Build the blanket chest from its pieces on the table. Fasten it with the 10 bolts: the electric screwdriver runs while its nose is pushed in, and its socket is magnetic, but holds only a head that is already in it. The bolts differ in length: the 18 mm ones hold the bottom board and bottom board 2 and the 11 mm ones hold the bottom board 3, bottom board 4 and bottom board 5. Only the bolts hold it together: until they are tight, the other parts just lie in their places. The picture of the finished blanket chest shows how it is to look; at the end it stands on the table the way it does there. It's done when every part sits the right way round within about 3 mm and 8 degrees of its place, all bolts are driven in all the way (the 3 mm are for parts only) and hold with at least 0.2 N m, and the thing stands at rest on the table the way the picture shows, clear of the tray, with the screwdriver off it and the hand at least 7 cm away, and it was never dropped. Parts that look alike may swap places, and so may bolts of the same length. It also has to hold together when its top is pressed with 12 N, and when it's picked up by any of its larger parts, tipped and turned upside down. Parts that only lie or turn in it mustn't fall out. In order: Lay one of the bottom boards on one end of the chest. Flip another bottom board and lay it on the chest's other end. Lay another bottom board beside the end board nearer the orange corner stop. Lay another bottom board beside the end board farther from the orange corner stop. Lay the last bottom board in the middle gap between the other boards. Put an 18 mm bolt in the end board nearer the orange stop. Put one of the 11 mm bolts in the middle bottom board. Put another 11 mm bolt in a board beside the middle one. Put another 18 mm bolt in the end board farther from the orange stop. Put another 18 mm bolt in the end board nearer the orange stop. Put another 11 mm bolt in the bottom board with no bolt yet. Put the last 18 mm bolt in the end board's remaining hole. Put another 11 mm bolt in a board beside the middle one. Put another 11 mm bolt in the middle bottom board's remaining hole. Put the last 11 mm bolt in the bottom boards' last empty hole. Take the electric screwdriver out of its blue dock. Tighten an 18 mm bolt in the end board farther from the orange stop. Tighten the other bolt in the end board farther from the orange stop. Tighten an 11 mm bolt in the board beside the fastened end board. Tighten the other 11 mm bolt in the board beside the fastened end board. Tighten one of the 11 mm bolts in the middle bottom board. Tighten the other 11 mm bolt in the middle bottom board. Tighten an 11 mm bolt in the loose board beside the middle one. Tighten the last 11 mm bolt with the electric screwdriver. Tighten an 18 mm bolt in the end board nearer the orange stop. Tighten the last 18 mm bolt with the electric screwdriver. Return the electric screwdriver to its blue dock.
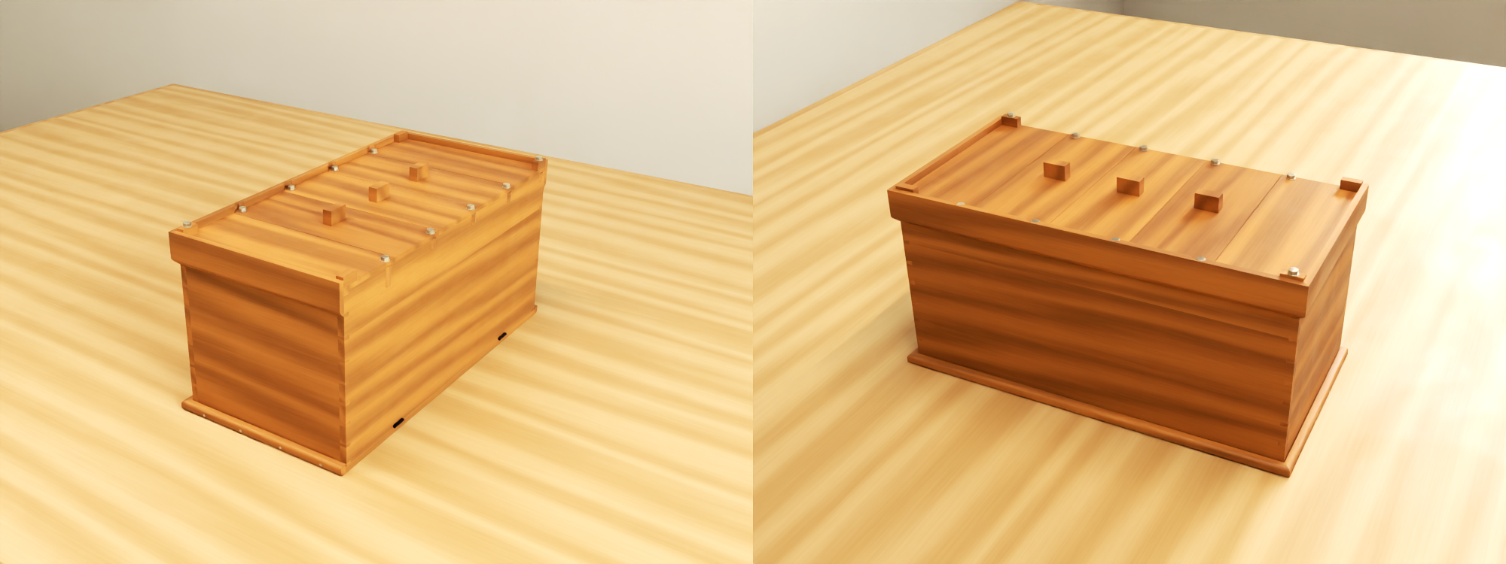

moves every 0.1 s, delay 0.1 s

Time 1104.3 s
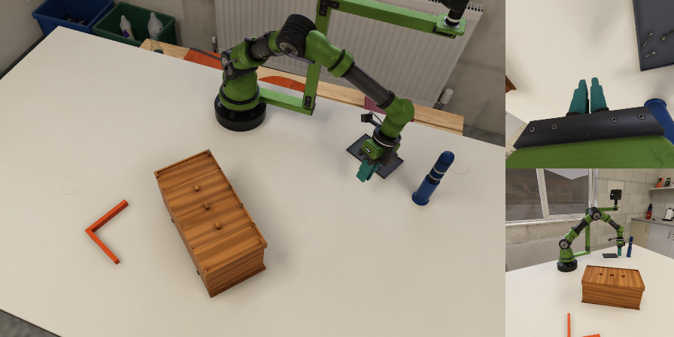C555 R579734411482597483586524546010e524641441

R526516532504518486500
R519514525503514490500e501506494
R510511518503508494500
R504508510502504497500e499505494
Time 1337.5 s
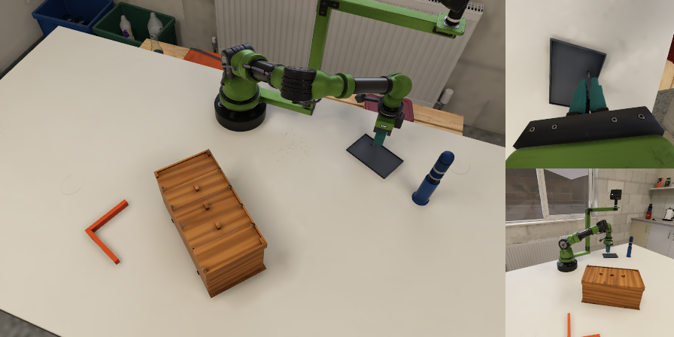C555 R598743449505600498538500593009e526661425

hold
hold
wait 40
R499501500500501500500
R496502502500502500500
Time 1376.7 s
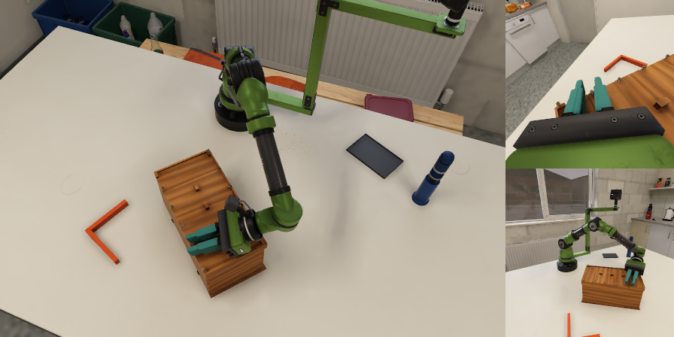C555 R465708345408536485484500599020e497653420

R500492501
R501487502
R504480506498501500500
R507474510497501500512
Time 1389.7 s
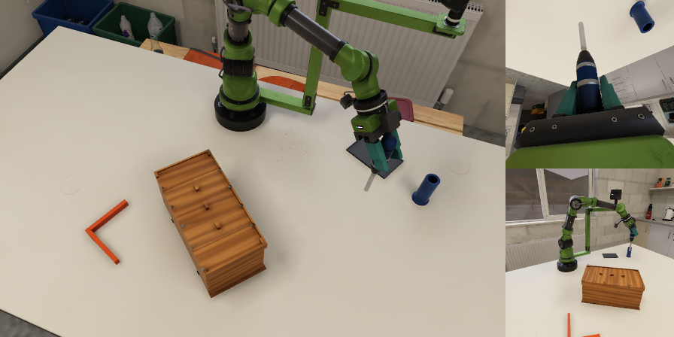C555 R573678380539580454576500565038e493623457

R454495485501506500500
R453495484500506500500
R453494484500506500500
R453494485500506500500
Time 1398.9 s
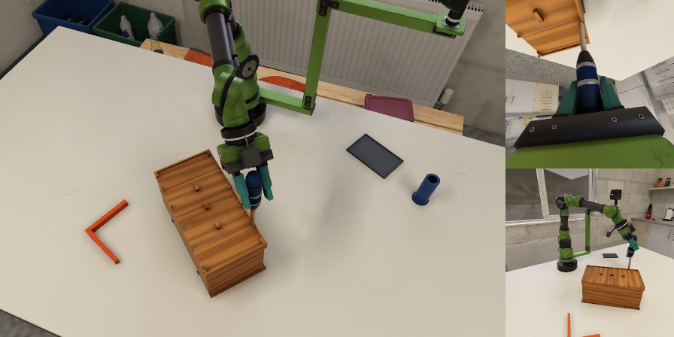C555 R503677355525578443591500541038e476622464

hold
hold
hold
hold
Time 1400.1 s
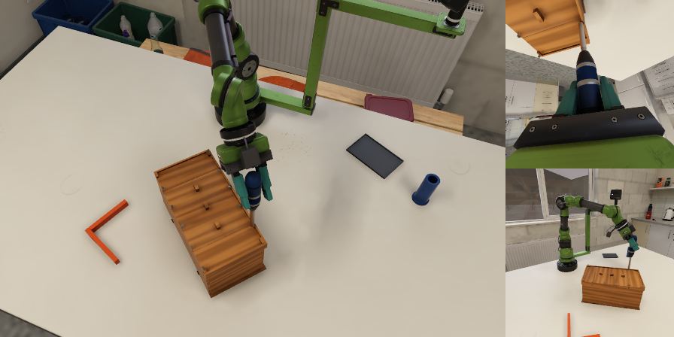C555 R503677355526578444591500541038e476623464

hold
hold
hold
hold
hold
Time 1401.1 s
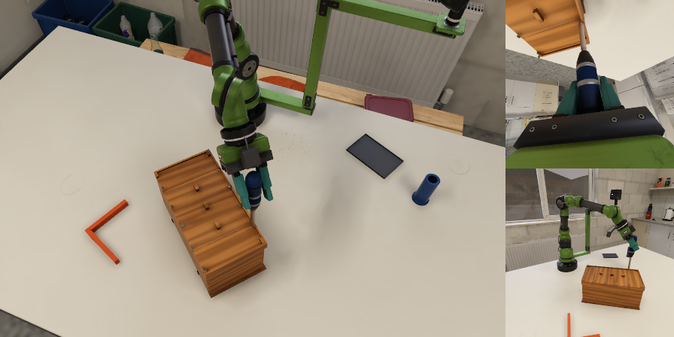C555 R503678355525579444591500541038e476622464

R500502500
hold
R499502499
hold
R499502500
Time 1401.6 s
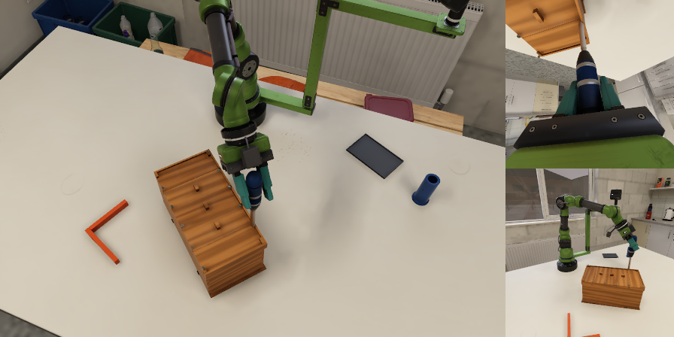C555 R503678355525579444591500541038e476622464

R500502501
R501502501
hold
R501503501501500500500
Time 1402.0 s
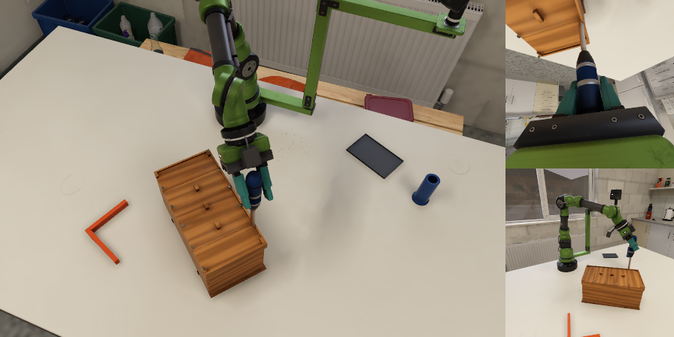C555 R503678355525578443591500541038e476622464

R501504500
R500505500
hold
R500504501
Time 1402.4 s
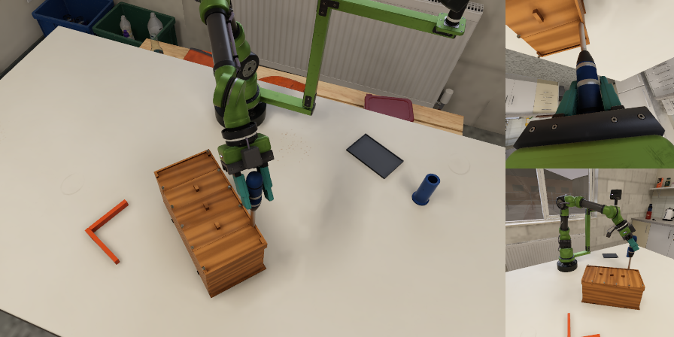C555 R504678355525579443591500541038e476622464

hold
hold
hold
R500504501
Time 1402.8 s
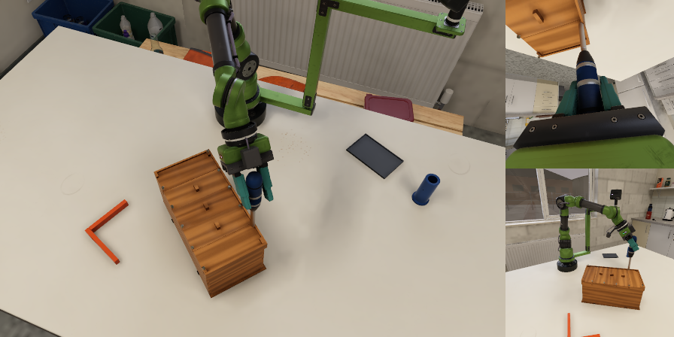C555 R503678355525578443591500541038e476622464

hold
hold
R500504500
hold
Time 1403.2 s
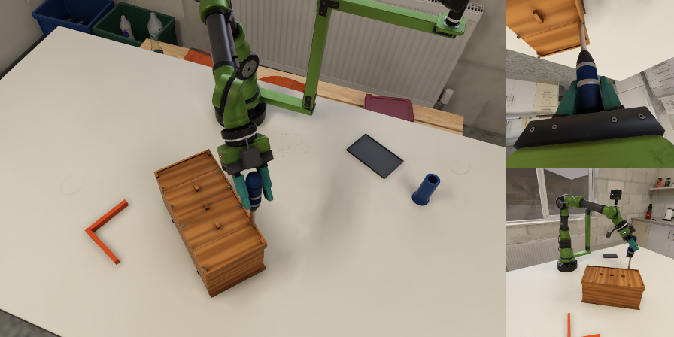C555 R503678355525578443591500541038e476622464

hold
R500504501
hold
hold
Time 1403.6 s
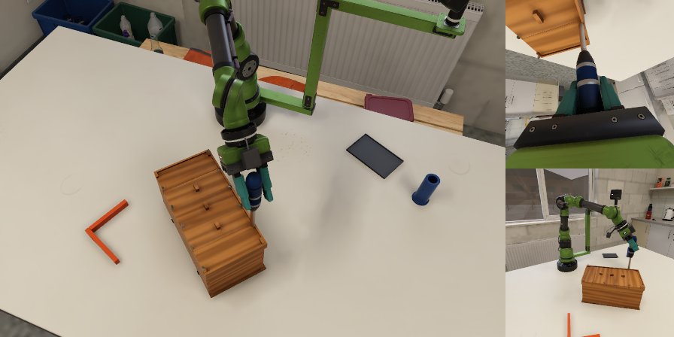C555 R503679355525578443591500541038e476622464

R501504500
hold
hold
R500504501
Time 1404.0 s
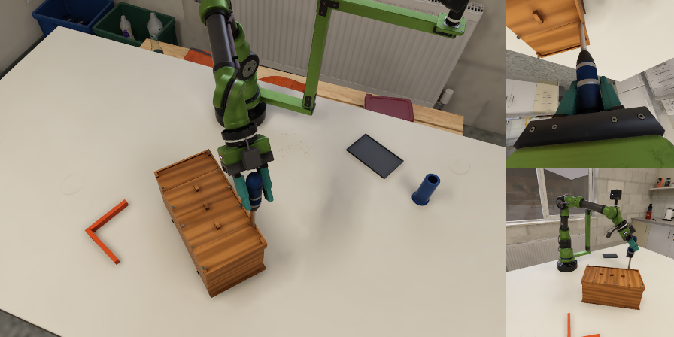C555 R503679355525579443591500541038e476623464

hold
hold
R500504500
hold
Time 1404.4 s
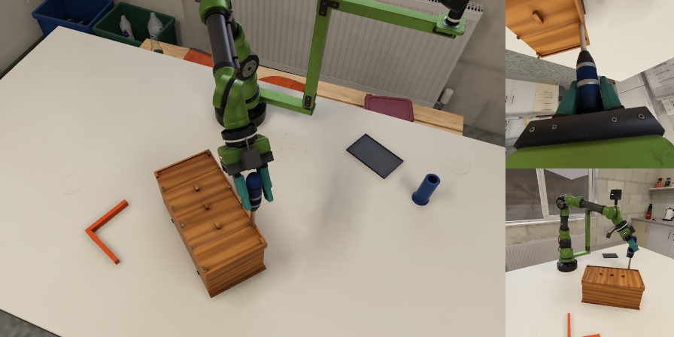C555 R503679355525578443591500541038e476622464

hold
hold
hold
hold
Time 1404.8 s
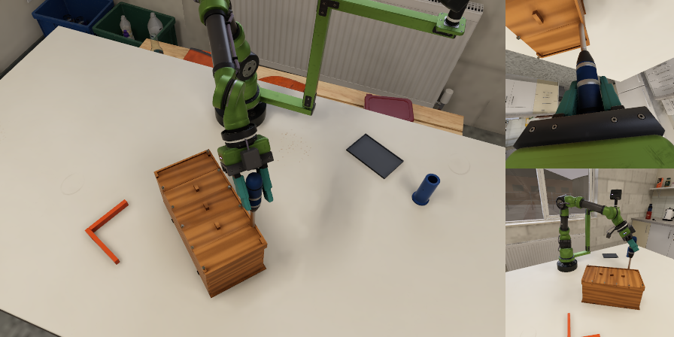C555 R503679355525579443591500541038e476623463

hold
R500504501
hold
hold
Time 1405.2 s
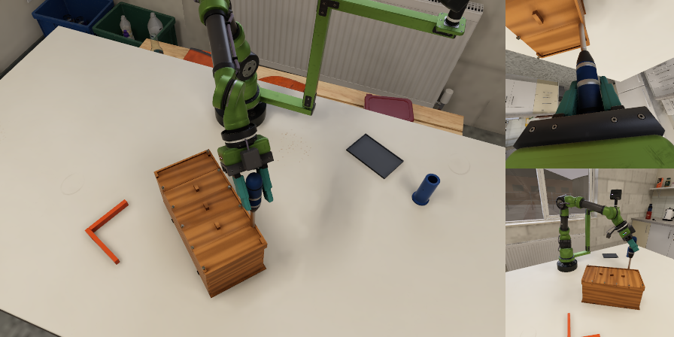C555 R503679355525579443591500541038e476623464

hold
R500504500
hold
hold
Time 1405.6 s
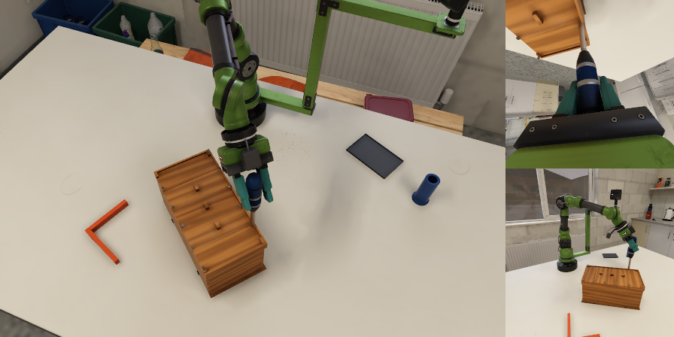C555 R503679355525578443591500541038e476623464

hold
hold
hold
R500504501
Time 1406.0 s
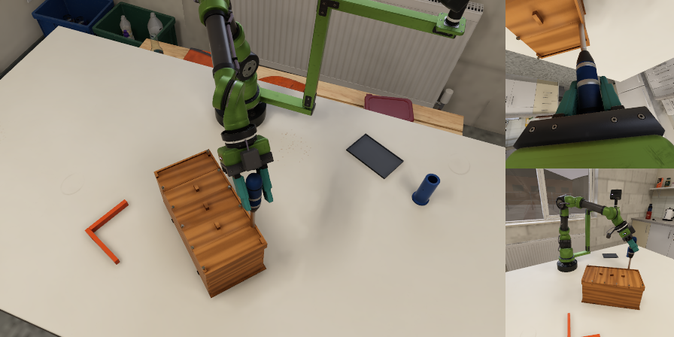C555 R503679355525579444591500541038e476623463

hold
hold
R500504500
hold
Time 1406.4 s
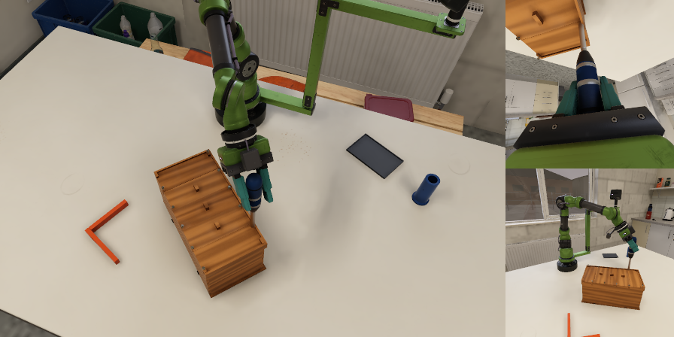C555 R503680355525578443591500541038e476623464

hold
hold
hold
hold
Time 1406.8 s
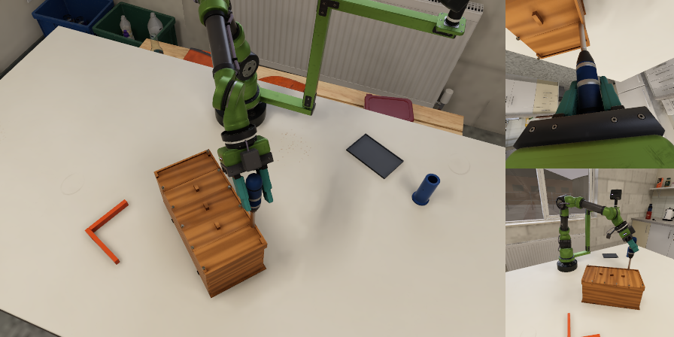C555 R503680355525579444591500541038e476623463

R500504501
hold
hold
hold
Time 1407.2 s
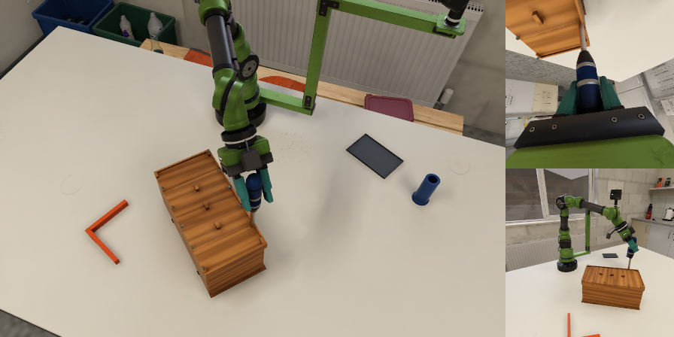C555 R503680355526578444591500542038e476623463

R500504500
hold
hold
hold
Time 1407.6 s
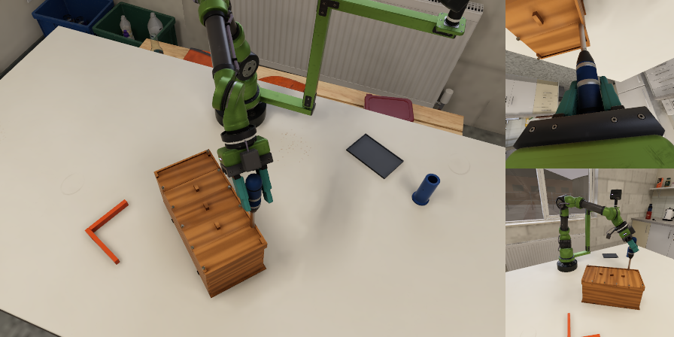C555 R503680355525579444591500541038e476623463

hold
hold
hold
hold
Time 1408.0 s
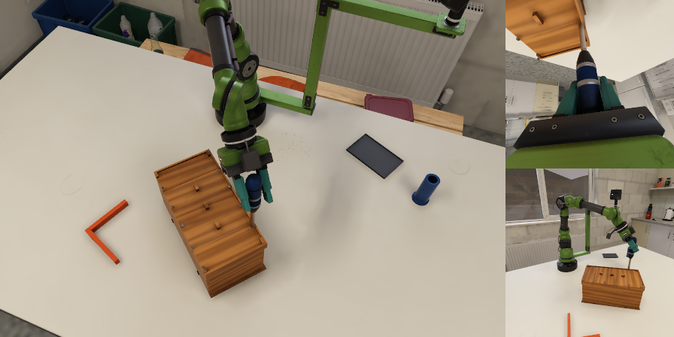C555 R503680355525579444591500541038e476623463

hold
hold
hold
hold
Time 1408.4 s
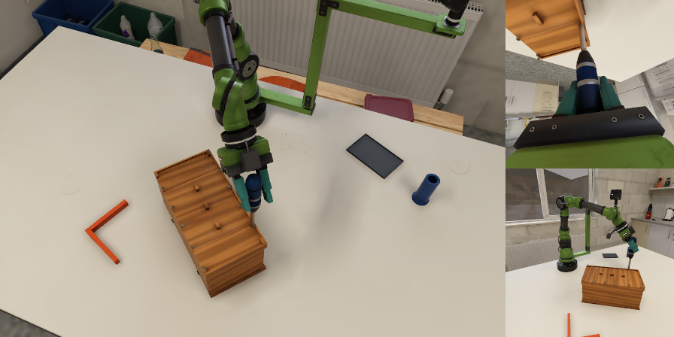C555 R503680355525579444591500541038e476623463

hold
hold
hold
hold
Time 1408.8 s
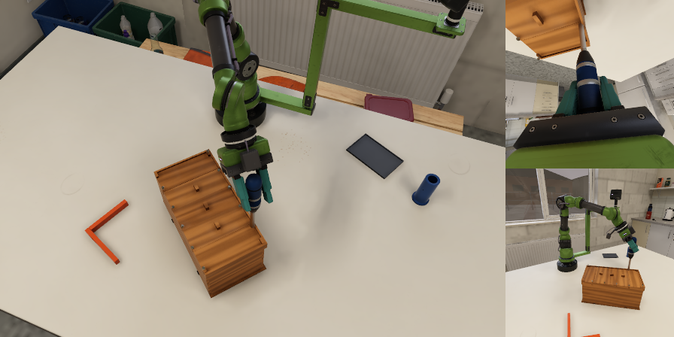C555 R503680355525579444591500541038e476623463

hold
hold
hold
hold
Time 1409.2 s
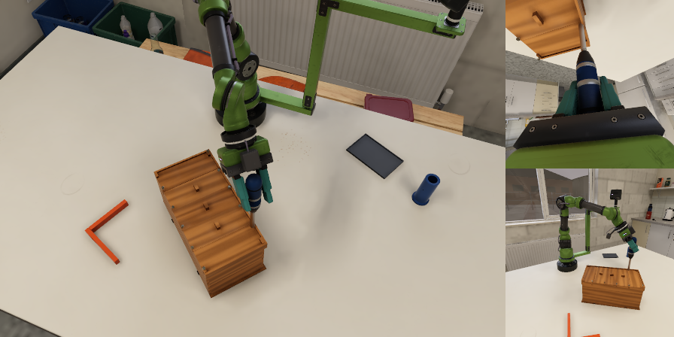C555 R503680355525579444591500541038e476623463

hold
hold
hold
hold
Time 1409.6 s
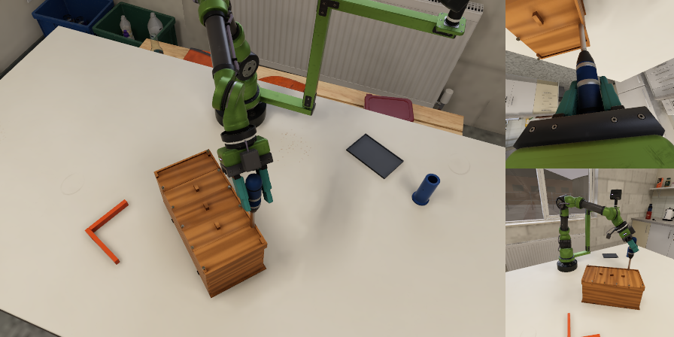C555 R503680355525579444591500541038e476623463

hold
hold
hold
hold
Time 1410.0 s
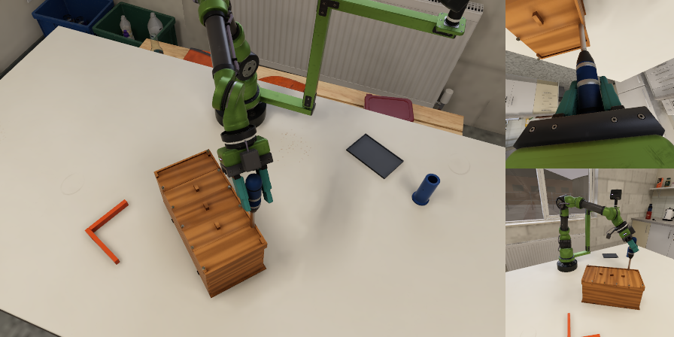C555 R503680355525579444591500541038e476623463

hold
hold
hold
hold
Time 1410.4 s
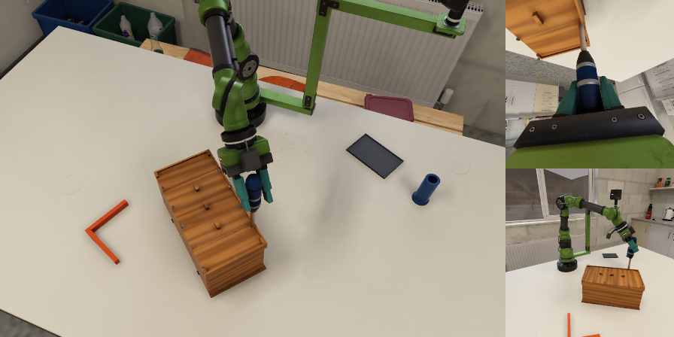C555 R503680355525579444591500541038e476623463

hold
hold
hold
hold
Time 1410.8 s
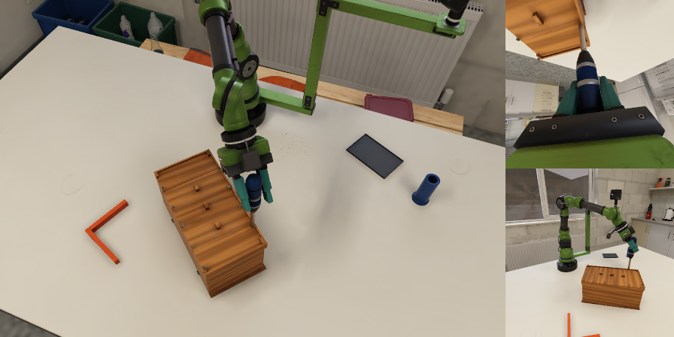C555 R503680355525579444591500541038e476623463

hold
hold
hold
hold
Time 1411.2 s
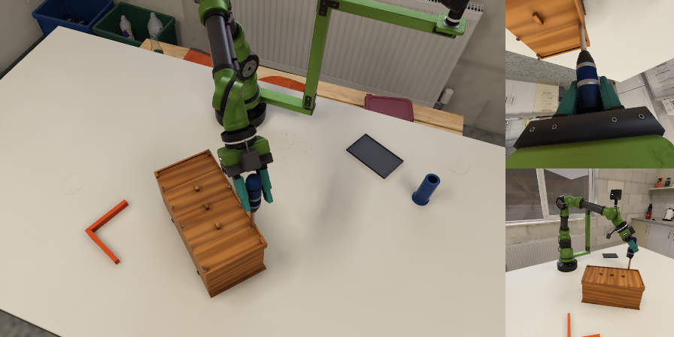C555 R503680355525579444591500541038e476623463

hold
hold
hold
R501503500
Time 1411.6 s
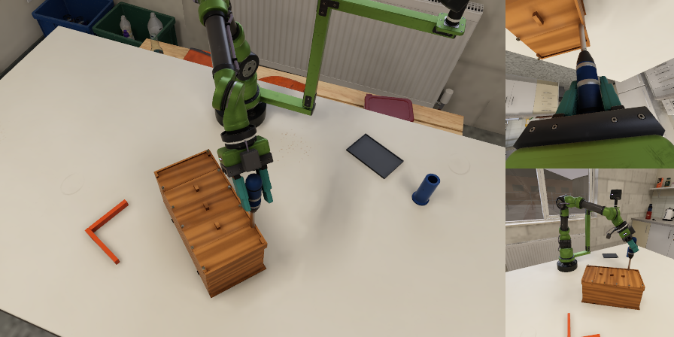C555 R503680355525579444591500541038e476623463

R501500501
R499498500501500499500
R496499498502500496500
R491501496504500492500
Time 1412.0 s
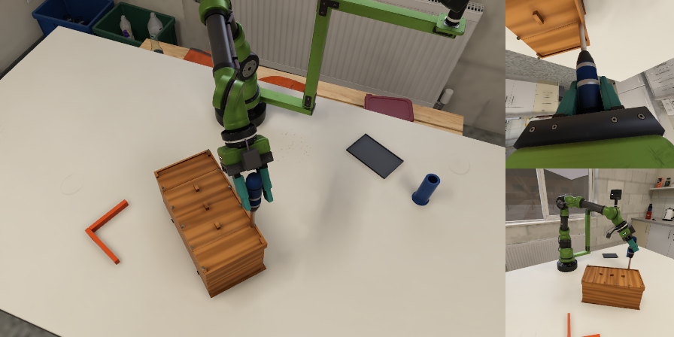C555 R503679355525579444591500541038e476623463

R487502493507500489500
R485504491508500487500
R484505492508500486500
R485505493507500486500
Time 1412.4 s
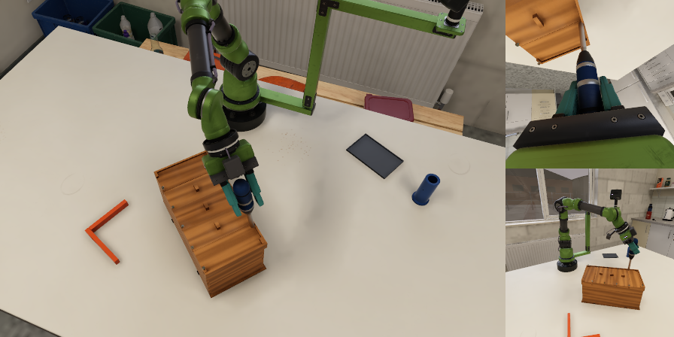C555 R498680352538579451590482540038e468627457

R487506494507500488500
R491505495505500492500
R496502497503500495500
R500497500501500499500
